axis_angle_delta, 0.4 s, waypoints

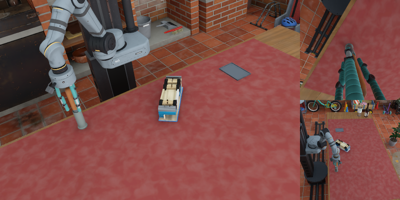R 365 -331 129, 0 0 -100, 17 98 0, 54. Base. Camera 1429 -386 906, -72 29 -63, 46 88 -13

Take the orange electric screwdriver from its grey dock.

position: 0.0 0.0 0.0; gripper: 1.5
